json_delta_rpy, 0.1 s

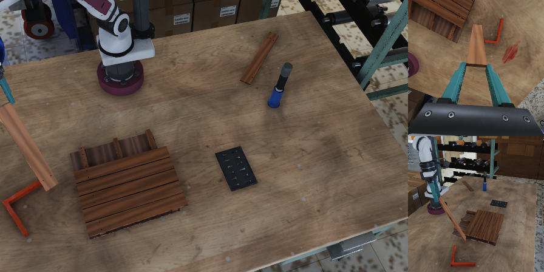R 294 -341 349, 12 2 -99, 41 -91 3, 41. Camera 1003 -117 1210, -47 24 -85, 32 94 8

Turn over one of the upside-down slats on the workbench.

{"arm": {"position": {"x": -10.1, "y": -0.1, "z": -8.2}, "rotation": {"roll": 0.9, "pitch": -0.9, "yaw": -1.1}, "grip": 0.48}}
